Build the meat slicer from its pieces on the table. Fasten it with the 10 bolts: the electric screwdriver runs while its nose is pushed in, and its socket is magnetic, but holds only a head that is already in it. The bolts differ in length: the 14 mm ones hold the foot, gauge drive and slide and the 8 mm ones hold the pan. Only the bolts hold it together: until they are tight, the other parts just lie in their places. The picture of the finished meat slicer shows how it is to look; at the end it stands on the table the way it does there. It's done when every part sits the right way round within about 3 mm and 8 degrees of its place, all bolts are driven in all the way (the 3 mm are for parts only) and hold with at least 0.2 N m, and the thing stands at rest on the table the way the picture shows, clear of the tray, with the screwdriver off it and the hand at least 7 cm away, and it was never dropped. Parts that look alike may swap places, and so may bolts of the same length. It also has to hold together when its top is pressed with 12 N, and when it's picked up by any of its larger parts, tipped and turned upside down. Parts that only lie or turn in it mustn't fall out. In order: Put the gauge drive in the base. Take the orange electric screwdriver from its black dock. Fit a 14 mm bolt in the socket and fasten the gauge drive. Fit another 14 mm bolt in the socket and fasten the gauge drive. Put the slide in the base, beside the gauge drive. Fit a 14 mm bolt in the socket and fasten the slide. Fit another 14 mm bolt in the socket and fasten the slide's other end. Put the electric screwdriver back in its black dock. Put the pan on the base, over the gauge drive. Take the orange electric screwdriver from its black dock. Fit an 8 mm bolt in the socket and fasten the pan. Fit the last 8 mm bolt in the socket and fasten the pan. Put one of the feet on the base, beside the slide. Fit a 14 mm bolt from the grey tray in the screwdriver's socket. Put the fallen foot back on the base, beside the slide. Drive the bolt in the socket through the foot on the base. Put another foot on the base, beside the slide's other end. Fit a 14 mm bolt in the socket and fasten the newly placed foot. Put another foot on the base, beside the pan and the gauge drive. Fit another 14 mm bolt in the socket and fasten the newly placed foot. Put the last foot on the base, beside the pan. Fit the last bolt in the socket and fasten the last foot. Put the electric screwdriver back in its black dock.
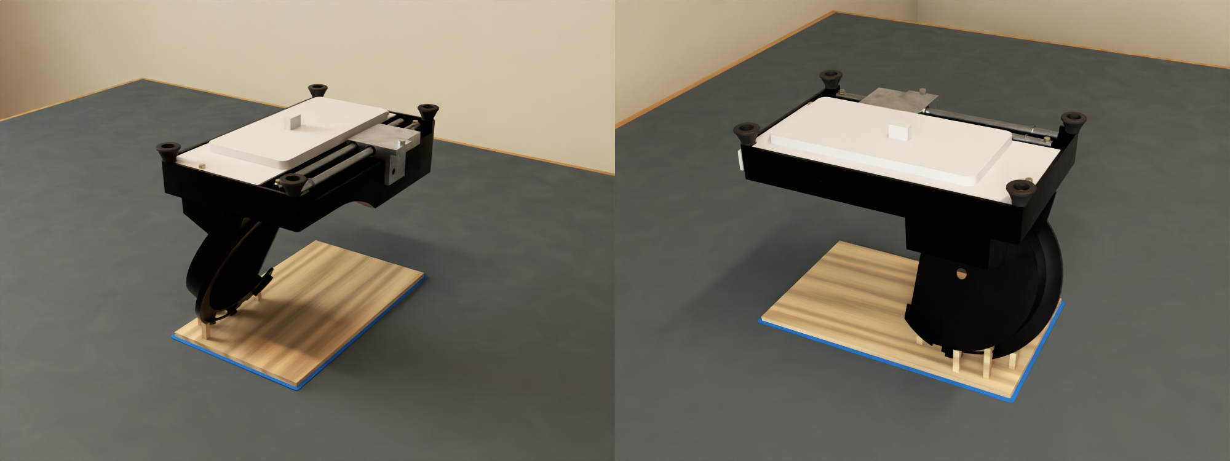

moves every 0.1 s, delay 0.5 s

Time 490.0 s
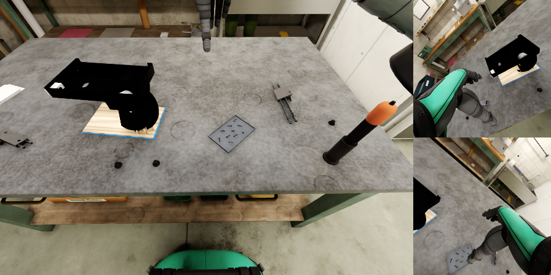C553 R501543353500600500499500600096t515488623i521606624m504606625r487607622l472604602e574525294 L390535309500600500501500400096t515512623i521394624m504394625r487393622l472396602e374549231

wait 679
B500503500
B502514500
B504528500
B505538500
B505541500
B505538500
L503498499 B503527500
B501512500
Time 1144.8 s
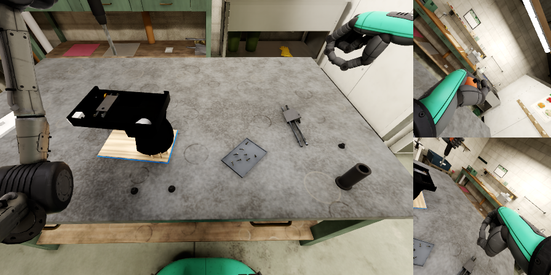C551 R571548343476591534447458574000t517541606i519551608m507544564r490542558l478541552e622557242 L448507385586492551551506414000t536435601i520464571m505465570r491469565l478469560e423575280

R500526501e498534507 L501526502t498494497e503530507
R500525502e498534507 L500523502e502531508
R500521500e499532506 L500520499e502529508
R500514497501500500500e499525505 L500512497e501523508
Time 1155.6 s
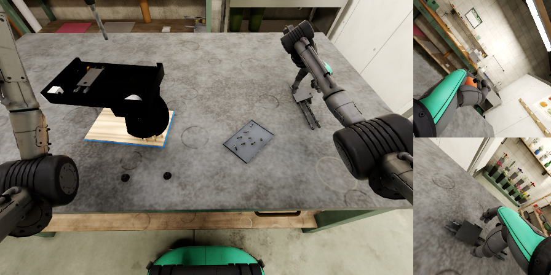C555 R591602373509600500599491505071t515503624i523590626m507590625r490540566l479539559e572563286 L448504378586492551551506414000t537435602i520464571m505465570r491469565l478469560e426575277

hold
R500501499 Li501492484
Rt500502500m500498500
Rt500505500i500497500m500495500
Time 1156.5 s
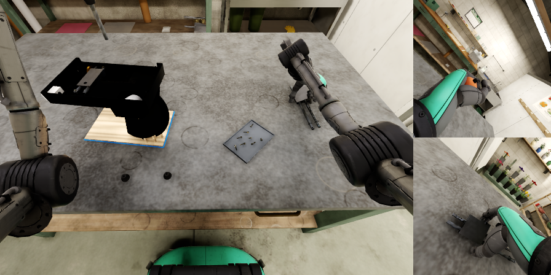C555 R593611372509600501599491504071t515504624i523590626m507589625r490540566l479539559e572566285 L448504378586492551551506414000t537435602i519464571m505465570r491469565l478469560e426575277

Ri500496500m499500500 Lt497494496i502492484
Rt500506500i501496500m500501500
Rt500505500i501496500m500501500
Rt500505500i500500499
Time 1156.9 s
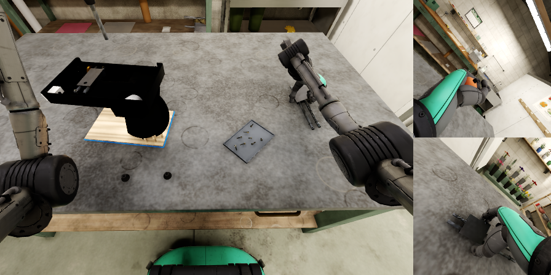C555 R593611372509600501600491505063t515506624i523586626m507583625r490540566l479539559e572566285 L448504378586492551551506414000t537435602i519464571m505465570r491469565l478469560e426575277

Rt500505500
Rt500505500
Lr501489489
Rt500502500i500499501m500498500
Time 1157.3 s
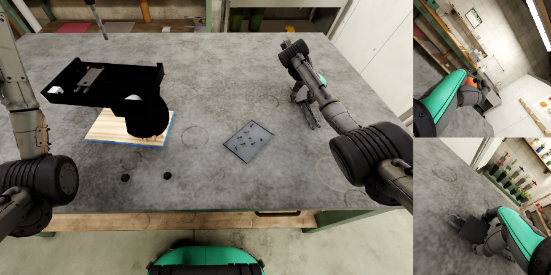C555 R593611372509600501599491504056t515511624i524581626m506582625r490540566l479539559e572566285 L448504378586492551551506414000t536435601i520464571m505465570r491469565l478469560e426575277

Rt501511499i500494500m500494499r500500498l500500499
R501500499t501520497i499490499m500490498r500500497l500500497
R501499499t501524496i499488499m500489498r500500497
R501497499t501523496r500500497l501501497 Lt497494497r499489489l499490488
R500492499t501524495i499488498m499488497r500500497
R500485500r500500497l501501498
R500478500i499488498r500500497l500500498
R500474499t502521496l500500498
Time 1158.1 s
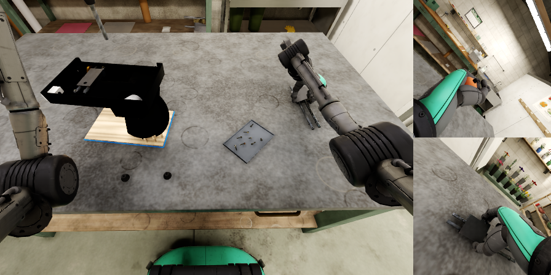C555 R593611372509600501599491505050t515515624i524580625m507580625r490540564l479539557e572566285 L448504378586492551551506414000t536435601i520464571m505465570r492469565l478469560e426575277

R500477499r500501497l500500498
R500483500m500489498l500501498
R500490500
Rr499501499
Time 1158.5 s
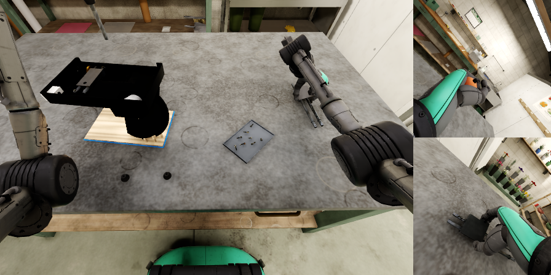C555 R593607372509600501599491505046t515518624i523578625m506579625r490540560l479540555e572565285 L448504378586492551551506414000t536435602i520464571m505465570r491469565l478469560e425575276

Rl500501499
Rr500501499
Rr500502499
hold
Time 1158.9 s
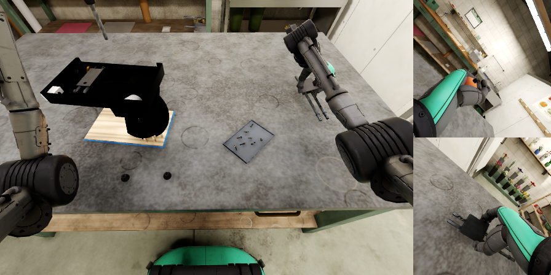C555 R593599372509600501599491505046t515517624i523578625m506578625r490541557l479541552e573563285 L448504378586492551551506414000t536435602i520464571m505465570r491469565l478469560e426575277

hold
Lt498494497
Ll500489489
Rt501521496
hold
Li503492484
Lt498493496
hold
hold
Lt497493495l500490488
hold
Li502492484
hold
Ll499490488
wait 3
Lt497494497
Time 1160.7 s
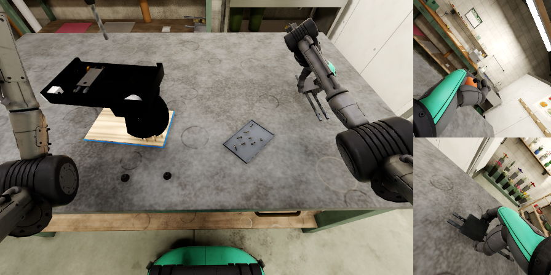C555 R593599372509600501599491505046t515517624i523578625m506578625r490543556l478542551e573563285 L448504378586492551551506414000t536435602i519464571m505465570r491469565l478469560e426575277

hold
hold
hold
Li501492484
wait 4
Ll500490487
Lm500491484
Rt500521496
Li502492484
hold
hold
Rt502522496
hold
Ll500489488
hold
hold
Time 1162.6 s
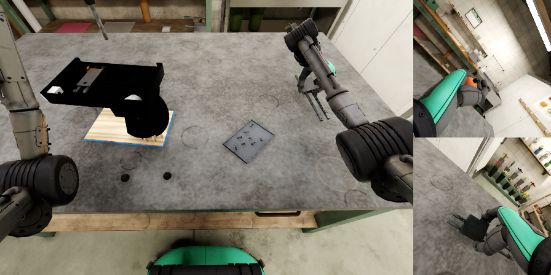C555 R593599372509600501599491505046t514517624i523578625m506578625r490543556l478542551e573563285 L448504378586492551551506414000t536435602i520464571m505465570r491469565l478469560e426575277

hold
hold
hold
Lm500490485
hold
Rt503521495
hold
hold
hold
Rt501521496 Li503492484
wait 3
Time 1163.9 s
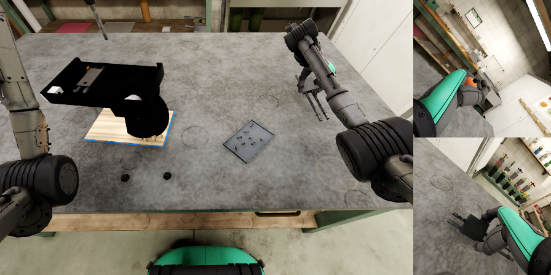C555 R593599372509600501599491505046t515517624i523578625m506578625r490543556l478542551e573563285 L448504378586492551551506414000t536435602i520464571m505465570r491469565l478469560e426575277

hold
hold
Li502492484m501490485
hold
hold
hold
Rm500490498
hold
Lm500490485
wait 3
Rt500522495
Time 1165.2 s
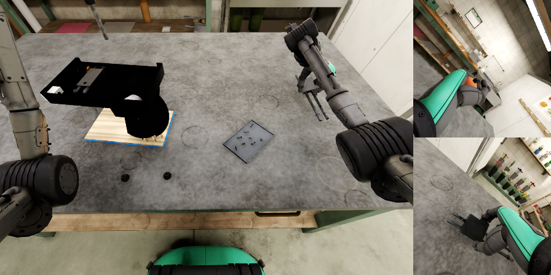C555 R593599372509600501599491505046t515517624i523578625m506578625r490543556l478542551e573563285 L448504378586492551551506414000t537435602i520464571m506465570r491469565l478469560e426575277

Ll499490488
hold
Rt502521496
Rm499489497
Li501492484
hold
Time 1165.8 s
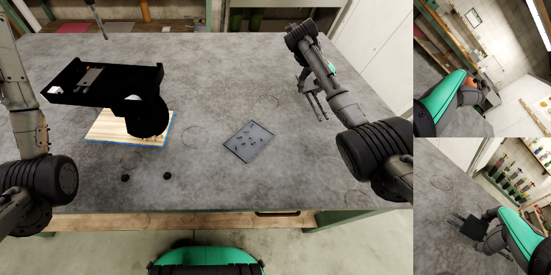C555 R593599372509600501599491505046t515517624i523578625m507578625r490543556l478542551e573563285 L448504378586492551551506414000t537435602i520464571m506465570r491469565l478469560e426575277

Lm500490485
Rm500490497
hold
Ll500489489
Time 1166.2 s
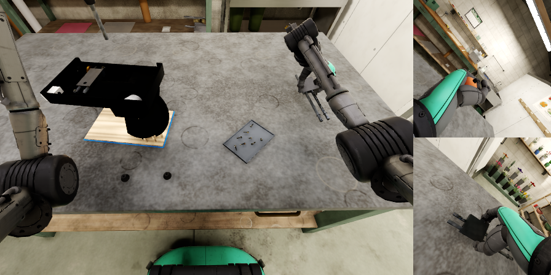C555 R593599372509600501599491505046t514517624i523578625m506578626r490543556l478542551e573563285 L448504378586492551551506414000t537435602i520464571m506465570r491469565l478469560e426575277

Li502492484
hold
hold
hold
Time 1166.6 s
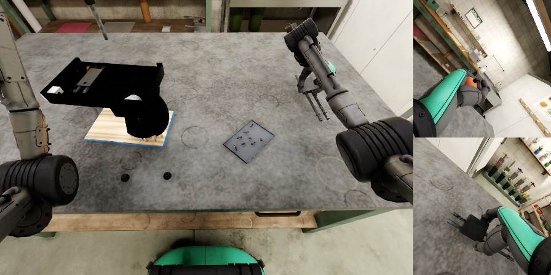C555 R593599372509600501599491505046t514517624i523578625m506578625r490543556l478542551e573563285 L448504378586492551551506414000t536435602i519464571m505465570r491469565l478469560e426575277

hold
hold
Ll499490488
Rt502522496
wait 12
Li503492484
Ll500490487
hold
B500503500
B500513500
Lt497493496 B500526500
B500537500
Li502492484 B500547500
B500554500
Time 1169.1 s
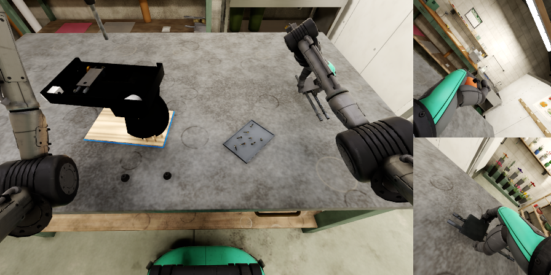C555 R593599372509600501599491505046t515517624i523578625m506578625r490543556l478542551e573563285 L448504378586492551551506414000t537435602i520464571m505465570r491469565l478469560e426575277

Ll500489488 B500557500
B500558500
R500498499 B500557500
B499552500
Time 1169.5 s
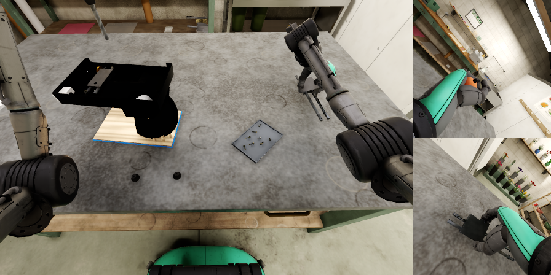C555 R592599372509600501600491504046t515518624i523578625m506578625r490543556l478542551e573563285 L448504378586492551551507414000t537435602i520464571m505465570r491469565l478469560e425575277

B499543500
B500533500
B500521500
Rt503521496
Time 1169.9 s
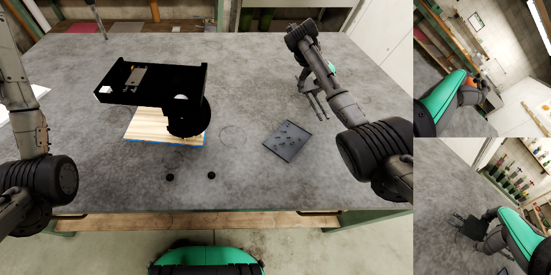C555 R593599372509600501599491505046t515518624i523578625m506578625r490543556l478542551e570563285 L448504378586492551551506414000t537435602i520464571m505465570r491469565l478469560e423575276

hold
Rm500490498
Rt501522495
hold
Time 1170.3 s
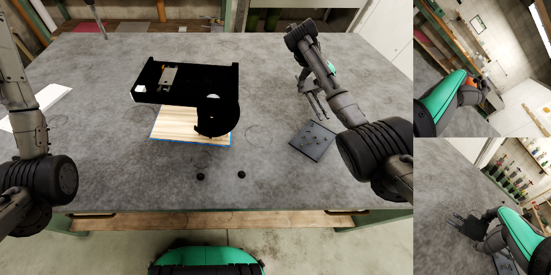C555 R593598372510600501599490505046t515517624i523578625m506578625r490543556l478542551e575563286 L448504378586491551551506414000t537435602i520464571m505465570r491469565l478469560e427575277

hold
hold
Li501492484
hold
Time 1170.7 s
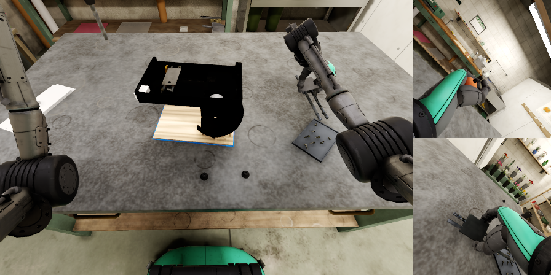C555 R592599372509600501599491504046t516517624i523578625m506578625r490543556l478542551e573563285 L448504378586492551551507414000t537435602i520464571m505465570r491469565l478469560e425575277

hold
hold
hold
hold
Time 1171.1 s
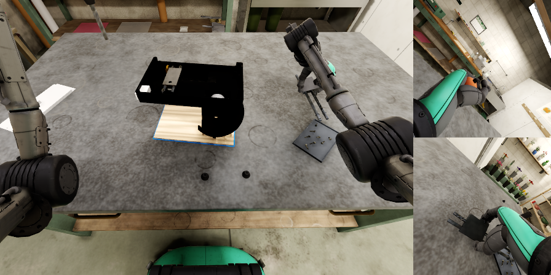C555 R593599372509600501599491505046t516518624i523578625m506578625r490543556l478542551e574563285 L448504378586492551551506414000t537435602i520464571m505465570r491469565l478469560e426575276

Li502492484
Rt500521495
Lt498494496
hold
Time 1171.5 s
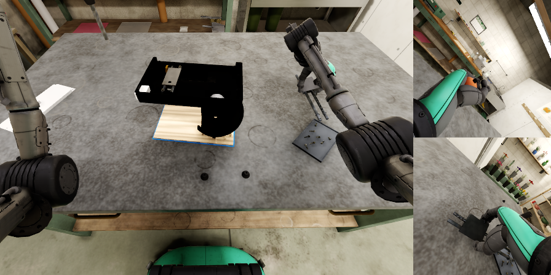C555 R593599372509600501599491505046t516518624i523578625m506578625r490543556l478542551e573563285 L448504378586492551551506414000t536435602i519464571m505465570r491469565l478469560e425575276

hold
Rt502521496 Ll499490488
hold
hold
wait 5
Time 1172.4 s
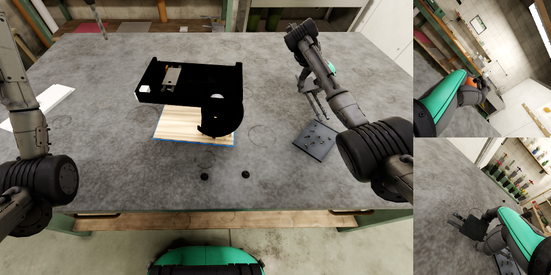C555 R593599372509600501599491505046t515518624i523578625m506578625r490543556l478542551e573563285 L448504378586492551551506414000t536435601i520464571m505465570r491469565l478469560e426575276

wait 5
Lt497495497l500489489
hold
hold
Li503492484
hold
hold
hold
hold
R497492499500496500500t503521495
R494484498500490500500 Li502492484l499490488
R491472498499483501500
R489462497499476501500t501521496
R486456497499472501500
R485454497498470501500
R484453497498470501500
R484454496499470501500
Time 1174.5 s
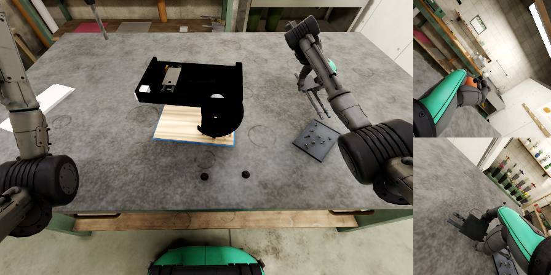C555 R591596372509600501599491511046t516518624i523578625m506578625r490543556l478542551e575564284 L448504378586492551551506414000t536435602i520464571m505465570r491469565l478469560e426575276

R481458496499469502500e513489500 Lt498494497
R477465495498469502500
R468477495498470501500
R459487495499470501500
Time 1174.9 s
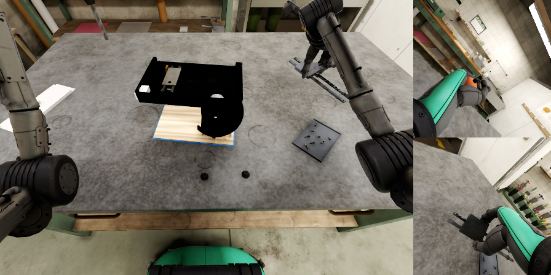C555 R585579371507600502587493549046t516518624i523578625m506578625r490543556l478542551e583565281 L448504378586492551551507414000t536435602i520464571m505465570r491469565l478469560e425575277

R454494495499469502500 Ll500490487
R454496495498469502500
R454497495498470502500
R453499494498472502500t500521495 Lt497493496
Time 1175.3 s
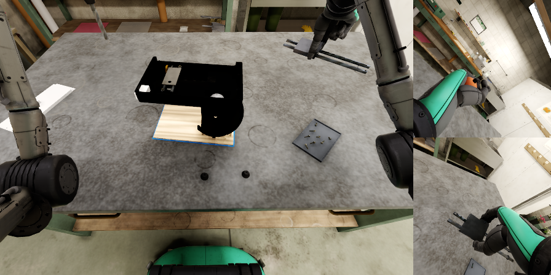C555 R577562369505600502556496583045t516518624i523578625m506578625r490543556l478542551e588561281 L448504378586492551551506414000t537435602i520464571m505465570r491469565l478469560e425575277

R452500494497478502500
R450499495496486501500 Li501492484r501489489
R448498495495497500500
R448499494493505500500t502520496
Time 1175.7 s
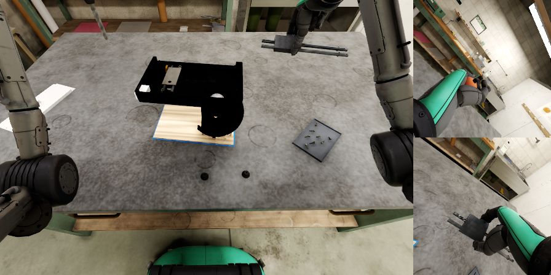C555 R558558368502600502513498599045t516518624i523578625m506578625r490543556l478542551e585561282 L448504377586492551551506414000t537435602i520464571m505465570r491469565l478469560e426575277

R449499494492509499500e469483513
R449499494492510499500e474474513 Ll500489488
R450498494493511499500e476468512 Lr499489489
R451497494493511499500e473465511 Li502492484
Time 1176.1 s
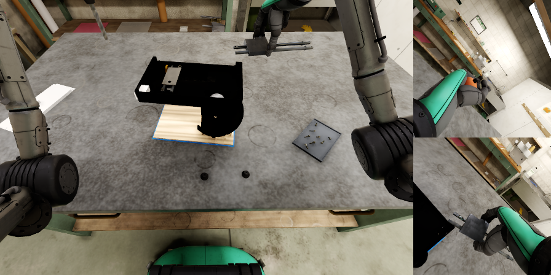C555 R534559365501600496479504598045t514518624i523578625m506579626r490543556l478542551e574560287 L448504377586492551551506414000t537435602i520464571m505465570r491469565l478469560e425575277

R453498494493511499500e470464508
R455499494493510499500e468465504
R465498495495507500500e472471501
R477498497497505500500e480480499
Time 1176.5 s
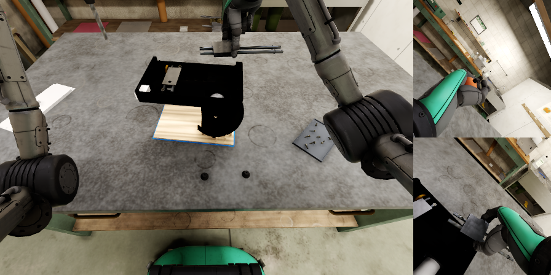C555 R515559363501599486490514598045t515518624i523578625m506579626r490543556l478542551e564553292 L448504377586492551551506414000t536435602i519464571m505465570r492469565l478469560e426575277

R489497498
hold
hold
hold
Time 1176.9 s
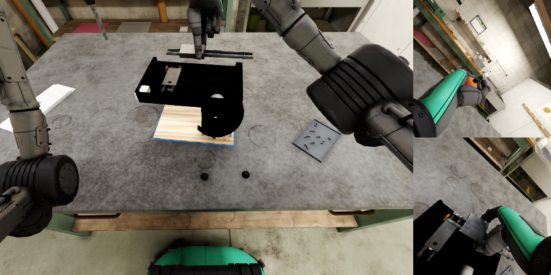C555 R494559361500597474507526596045t515518624i523578625m506579626r490543556l478542551e551538295 L448504378586492551551506414000t536435602i520464571m505465570r491469565l478469560e426575276

hold
hold
hold
hold
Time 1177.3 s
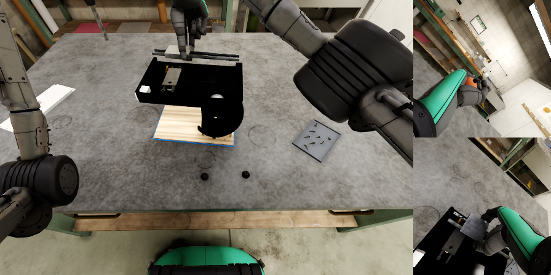C555 R488559360499596472511528595045t515518624i523578625m506579626r490543556l478542551e545533295 L448505378586492551551506414000t536435602i520464571m505465570r491469565l478469560e426576276

hold
hold
Li503492484
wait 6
Li502492484
hold
hold
hold
Rm499489497 Ll499490488
Rt501520496
Rm500489497
hold
hold
hold
hold
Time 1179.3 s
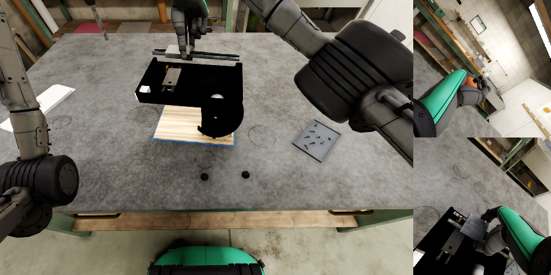C555 R488559360499596472511528595045t515518624i523578625m506579626r490543556l478542551e545533295 L448504378586492551551506414000t537435602i520464571m505465570r491469565l478469560e426575276

hold
hold
hold
hold
Ll500489489
hold
hold
Li501492484
hold
hold
hold
Ll499490488
hold
hold
Li502492484
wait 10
Ll500490487
hold
hold
Li503492484
hold
hold
Ll500489488
hold
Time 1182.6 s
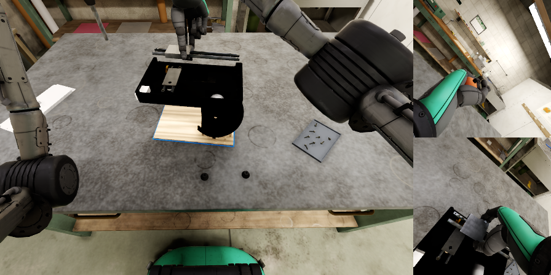C555 R488559360499596472511528595045t515518624i523578625m506578626r490543556l478542551e545533295 L448504378586492551551506414000t537434601i520464571m505465570r491469565l478469560e426575276

hold
hold
hold
Lt498494495i502492484
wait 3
Lt498495497
hold
Lt497495498
Lm500490486
hold
Rt500520496
hold
Li501492484
Rt501520496
hold
hold
Rt502520496
hold
Lm501490485
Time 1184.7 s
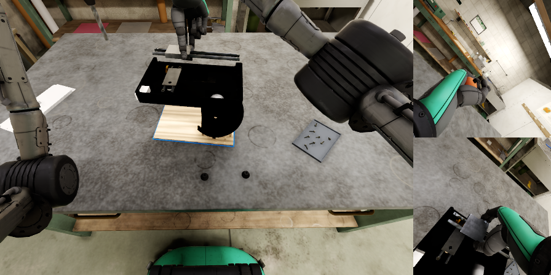C555 R488559360499596472511528595045t514518624i523578625m506578626r490543556l478542551e545533295 L448504378586492551551506414000t536435601i519464571m505465570r491469565l478469560e426575276

hold
Li502492484
Lr500489490
Lm500490485
Ll499490488
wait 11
Lr500490489l500489488
hold
hold
hold
Lt497494497m500491484
hold
hold
hold
hold
hold
hold
Li503492484
hold
hold
hold
Rt502520496
Lr500489490
Lt498493496
Li502492484
hold
hold
Ll499489489
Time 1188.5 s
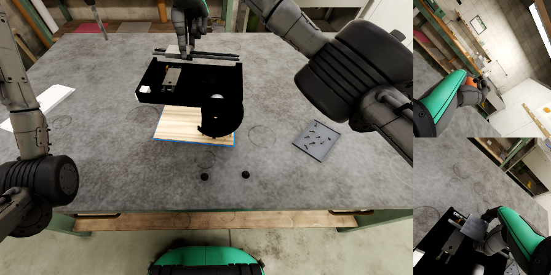C555 R488559360499596472511528595045t515518624i523578625m506578625r490543556l478542551e545533295 L448505378586492551551506414000t536435602i520464571m505465570r491469565l478469560e426575276

hold
Rt501520496
hold
hold
hold
Ll499490488
hold
hold
hold
hold
Lr500490489
hold
Li501492484l500490488
hold
Lm500490485
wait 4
Lt497494496
R500500500 Li502492484
R499504500503501499500
R498508500506501498500 Lt497494497r501489489
R498511500505500499500
R498512500503500499500t500520496
R499510500 Ll500490487
R499506499
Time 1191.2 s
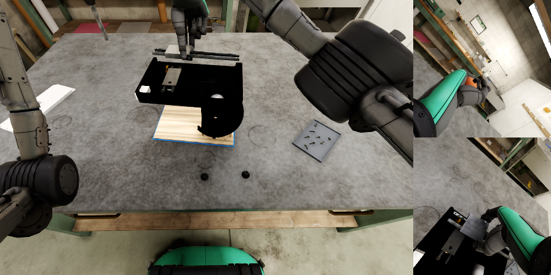C555 R488559360499596472511528595045t515518624i523578625m506578625r490543556l478542551e545533295 L448504378586492551551506414000t536434601i519464571m505465570r491469565l478469560e426575277

R500502499t501520496 Lr499489489
hold
R501498500
hold
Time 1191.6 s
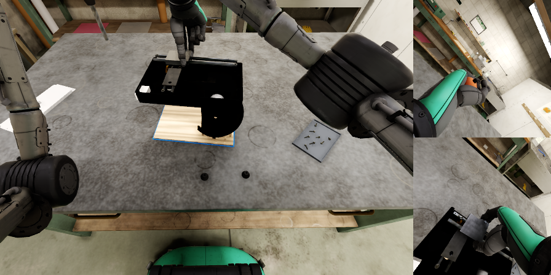C555 R487564361501598478512522597045t515518624i523578625m506578625r490543556l478542551e547537295 L448505378586492551551506414000t536435602i520464571m505465570r492469565l478469560e426575276

hold
Ll500489488
hold
Rt502520496
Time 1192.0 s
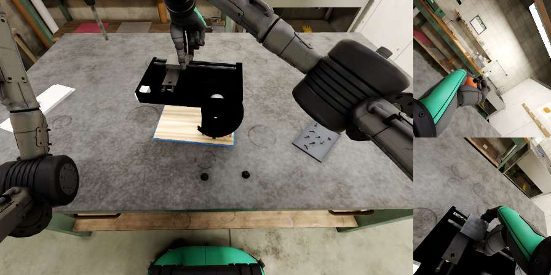C555 R487567361501598478512521597045t515518624i523578625m506578625r490543556l478542551e547538295 L448504378586492551551506414000t536435602i520464571m505465570r491469565l478469560e426575276

Li503493484
Lt498494496
hold
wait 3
Rt501520496
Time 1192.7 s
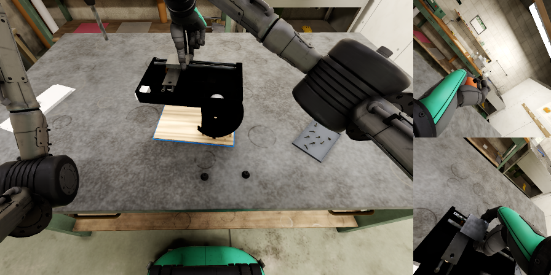C555 R487567361501598478512521597045t515518624i523578625m506578625r490543556l478542551e547538295 L448505378586492551551506414000t536435602i520464571m505465570r491469565l478469560e426575276

Li502492484
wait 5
Lr500489490
hold
hold
Lt497495497
hold
Li501492484
hold
hold
Lm501490484
Lt498494497l499490488
hold
Rm499489496
hold
Li502492484
Rm500489497
hold
hold
hold
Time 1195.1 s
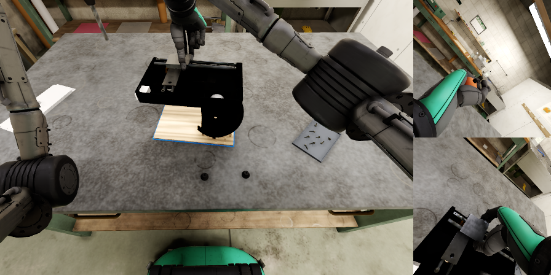C555 R487567361501598478512521597045t515518624i523578625m506578625r490543556l478542551e547538295 L448504378586492551551506414000t537435602i519464571m506465570r491469565l478469560e426575276

Lm500490485
hold
Lr500489489
hold
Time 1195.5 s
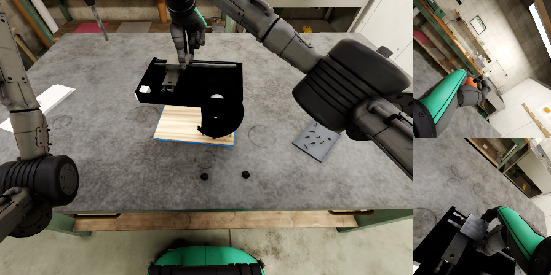C555 R487567361501598478512521597045t515518624i523578625m506578625r490543556l478542551e547538295 L448504378586492551551506414000t536435602i520464571m506465570r491469565l478469560e426575276

Ll500489488
hold
hold
hold
Lt497493496
hold
Rt500520496
hold
hold
Rt501520496
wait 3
R500498498501500500500 Li503492484
R501498497507499500500
R502499496512499500500
R502499497509499500500
hold
Ll499489489
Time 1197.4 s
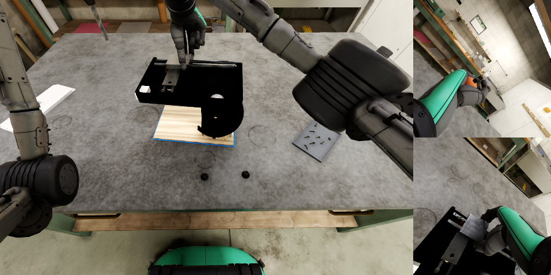C555 R487567361501598478512521597045t515518624i523578625m506578625r490543556l478542551e547538295 L448504378586492551551506414000t536435602i520464571m506465570r491469565l478469560e426575276

hold
Li502492484
hold
Rm500490498 Lm500491484
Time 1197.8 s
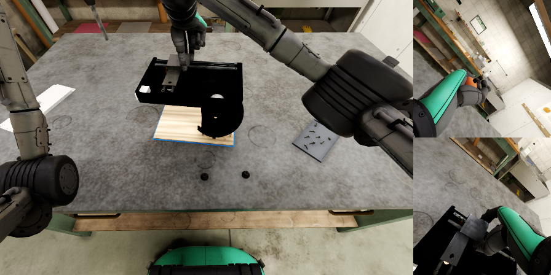C555 R487567361502600490511509599045t515518624i523578625m506578625r490543556l478542551e552541295 L448504378586492551551506414000t537435602i520464571m506465570r491469565l478469560e425575277

hold
hold
Ll500490488
Rm500489497
hold
